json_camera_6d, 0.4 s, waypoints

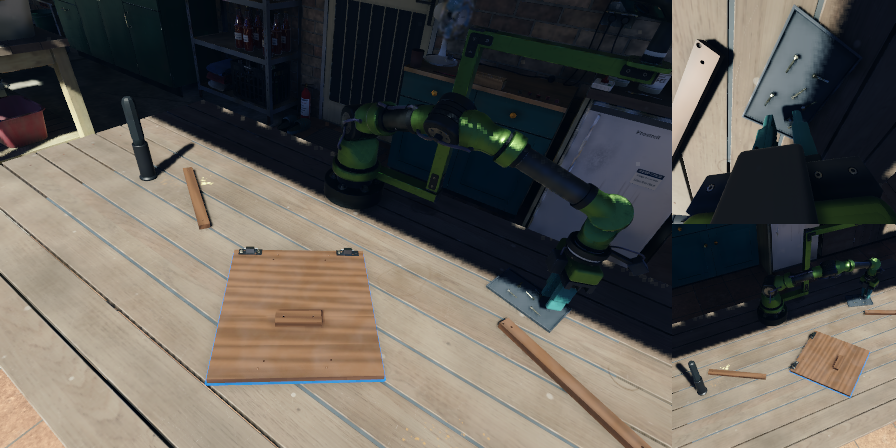R 446 152 760, -8 78 62, 19 -60 78, 24. Camera 593, 8 -78 -62
{"arm": {"position": [0.446, 0.152, 0.760], "rotation": [-0.980, -0.175, 0.098, 0.186, -0.604, 0.775], "gripper": 0.024}}

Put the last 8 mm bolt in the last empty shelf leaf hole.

{"arm": {"position": [0.446, 0.162, 0.772], "rotation": [-0.980, -0.175, 0.099, 0.186, -0.604, 0.775], "gripper": 0.021}}
